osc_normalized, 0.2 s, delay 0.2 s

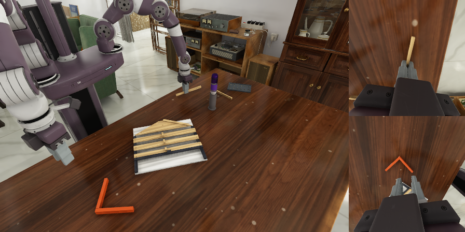R 446 -367 1027, 0 0 -100, -100 -7 0, 25. L 381 428 792, 3 0 -100, -87 49 -2, 5. Base. Camera 903 -468 1423, -45 64 -63, 84 54 -5

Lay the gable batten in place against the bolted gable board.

[0.000, 0.000, 0.000, 0.000, 0.000, 0.000, 0.47, 0.101, -0.116, 0.085, -0.006, 0.010, 0.367, 1.00, 0.000, 0.000, 0.000]
